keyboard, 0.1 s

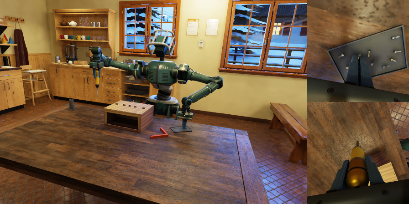R -457 256 1628, 0 100 0, 55 0 83, 31. L 265 586 1411, 0 100 0, -95 0 30, 2. Base. Camera 1369, 1 27 96, 100 -5 0

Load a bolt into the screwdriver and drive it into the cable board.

R> x31 L> a1 r6 x2
